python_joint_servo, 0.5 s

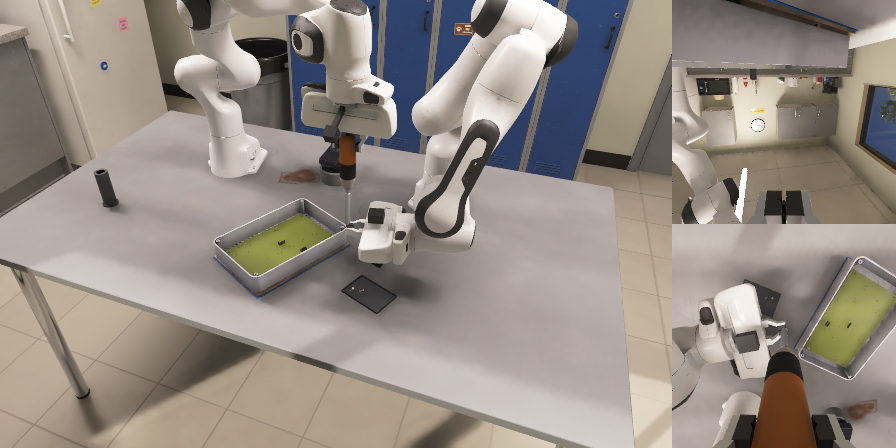R joints 31 25 32 82 -13 77 64, 432 204 375, 0 0 -100, 0 -100 0, 36. L joints -63 28 52 153 81 66 12, 430 212 151, 17 -98 -6, 98 18 0, 3. Camera 1345 541 880, -75 -30 -59, -37 93 -1
right.servo_j([0.547, 0.433, 0.561, 1.432, -0.231, 1.340, 1.118])
right.gripper.move(0.036)
left.servo_j([-1.097, 0.484, 0.906, 2.667, 1.416, 1.154, 0.205])
left.gripper.move(0.003)

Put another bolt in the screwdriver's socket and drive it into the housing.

right.servo_j([0.542, 0.429, 0.561, 1.450, -0.228, 1.327, 1.117])
right.gripper.move(0.000)
left.servo_j([-1.098, 0.481, 0.908, 2.667, 1.417, 1.159, 0.206])
left.gripper.move(0.000)
